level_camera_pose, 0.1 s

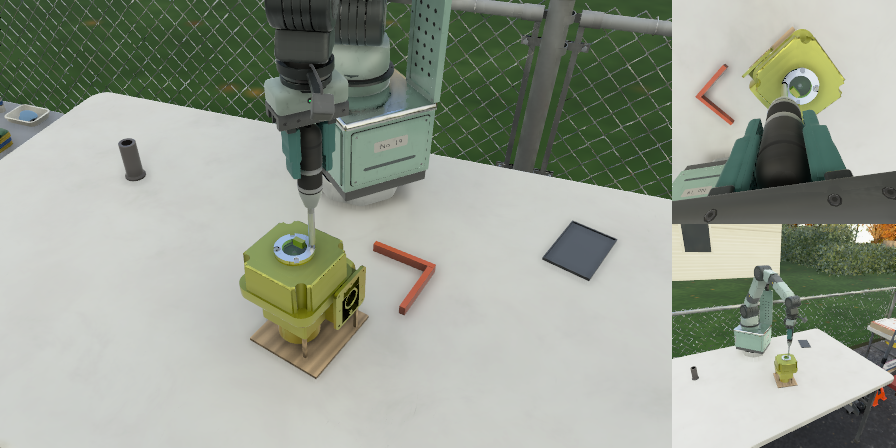R -38 452 665, 0 100 0, -91 0 -42, 36. Camera 810, 0 65 76, 100 0 0
R490613416500600500409500458036

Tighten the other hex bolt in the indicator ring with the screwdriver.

R490613416500600500413500451001
